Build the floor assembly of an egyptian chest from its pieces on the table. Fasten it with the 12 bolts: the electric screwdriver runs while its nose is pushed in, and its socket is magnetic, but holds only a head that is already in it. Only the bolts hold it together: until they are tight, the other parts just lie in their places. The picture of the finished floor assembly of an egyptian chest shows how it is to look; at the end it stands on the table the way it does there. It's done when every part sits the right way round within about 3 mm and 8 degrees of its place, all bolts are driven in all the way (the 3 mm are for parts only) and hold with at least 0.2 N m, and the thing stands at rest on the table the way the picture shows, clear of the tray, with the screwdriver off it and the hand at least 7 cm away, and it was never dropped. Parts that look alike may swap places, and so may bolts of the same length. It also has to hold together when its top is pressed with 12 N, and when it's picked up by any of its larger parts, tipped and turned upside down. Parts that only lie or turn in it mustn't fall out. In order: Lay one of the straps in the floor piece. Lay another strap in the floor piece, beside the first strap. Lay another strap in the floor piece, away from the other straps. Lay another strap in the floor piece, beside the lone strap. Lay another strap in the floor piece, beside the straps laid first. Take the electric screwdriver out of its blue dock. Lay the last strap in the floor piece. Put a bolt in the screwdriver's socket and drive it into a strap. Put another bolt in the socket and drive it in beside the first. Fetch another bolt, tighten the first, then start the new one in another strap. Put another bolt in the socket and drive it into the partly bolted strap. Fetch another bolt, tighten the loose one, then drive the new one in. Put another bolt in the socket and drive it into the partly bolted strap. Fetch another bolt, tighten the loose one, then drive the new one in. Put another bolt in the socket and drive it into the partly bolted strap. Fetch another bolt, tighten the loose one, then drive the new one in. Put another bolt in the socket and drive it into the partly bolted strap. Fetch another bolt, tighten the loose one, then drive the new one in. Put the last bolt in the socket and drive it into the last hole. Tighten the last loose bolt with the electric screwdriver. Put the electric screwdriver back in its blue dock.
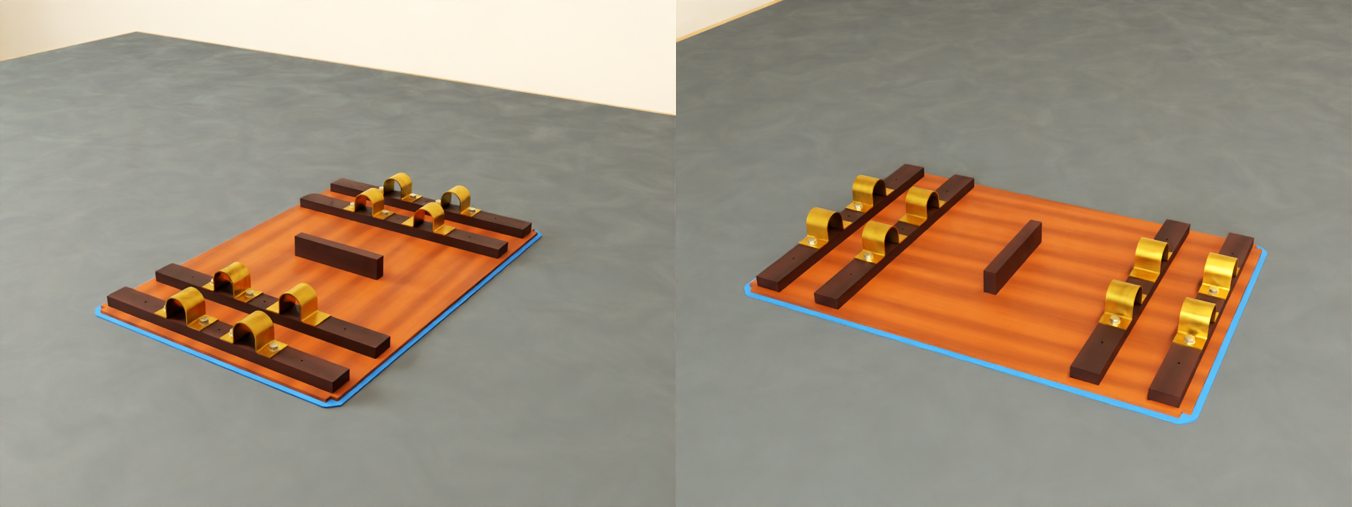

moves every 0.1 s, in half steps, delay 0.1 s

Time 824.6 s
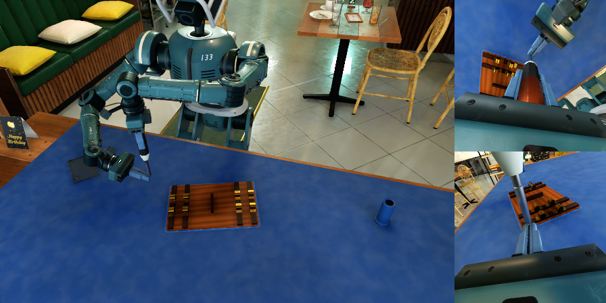C540 R419709464592531478478497403005e351679548 L421670464500600500484501599031e495628473

hold
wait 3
R496502501 L507496497
R487502503500500502500 L513494495
R472504507497500504500 L530492492
R457506510494496509500 L547494489
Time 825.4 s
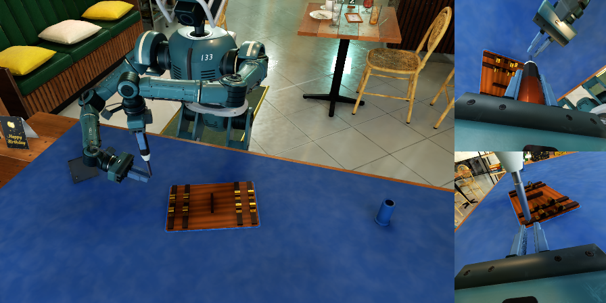C540 R417709465592532478478497403015e350679549 L424670463500600500484500599031e498628472

R440510514487492522500 L566498485
R427510520479486534500 L582502480
R413512525470478547500 L592504478
R405512525466470556500 L594506480
R403514527469462561500 L594508480
